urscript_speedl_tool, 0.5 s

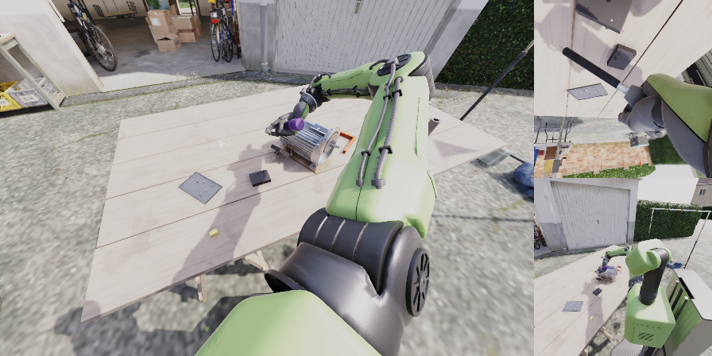R 5 348 526, -97 -7 -25, 6 88 -47, 0, tips 19 61 119, 15 66 125, 6 41 74, -9 35 64. Base. Head -48 50. Camera 567, 0 77 64, 100 0 0

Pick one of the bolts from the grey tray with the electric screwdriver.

speedl(in_tool([-0.056, 0.093, 0.058, -0.21, -0.55, -0.23]), a=5)
rq_move(255)
set_thumb([0.000, 0.000, 0.000])
set_index([0.000, 0.000, 0.000])
set_middle([0.000, 0.000, 0.000])
set_ring([0.000, 0.000, 0.000])
set_base([0.000, 0.000, 0.000])
set_head([0.00, 0.00])
